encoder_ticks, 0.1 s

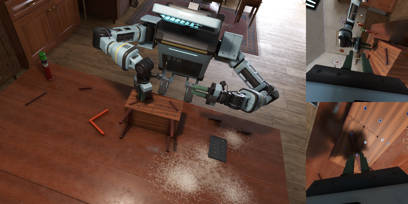R joints 133 36 -96 108 -80 88 -66, 478 -140 180, 0 -1 -100, 67 74 -1, 18. L joints 72 59 -38 120 -35 45 -155, 431 120 294, 0 -100 -1, 0 1 -100, 24. Torso joints 364. Base. Camera 1270 92 1019, -67 -14 -73, -30 95 9
3561,2452,951,3277,1141,3049,1300,18,2865,2722,1613,3418,1655,2560,286,24,364,0,0,2048

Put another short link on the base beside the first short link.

3588,2448,975,3261,1174,3083,1292,18,2865,2722,1613,3418,1655,2560,285,24,364,0,0,2048
